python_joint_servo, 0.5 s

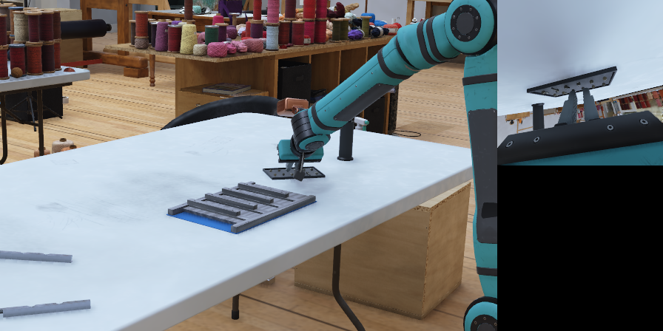R joints 17 8 119 -79 23 97, 749 -303 30, 54 -58 -61, 73 68 0, 13. Base. Camera -322 1526 572, 54 -81 -25, -83 -56 2
arm.servo_j([0.300, 0.131, 2.083, -1.372, 0.397, 1.689])
arm.gripper.move(0.013)
base.move(0.000, 0.000, 0.000)

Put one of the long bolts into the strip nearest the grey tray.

arm.servo_j([0.295, 0.135, 2.090, -1.389, 0.400, 1.712])
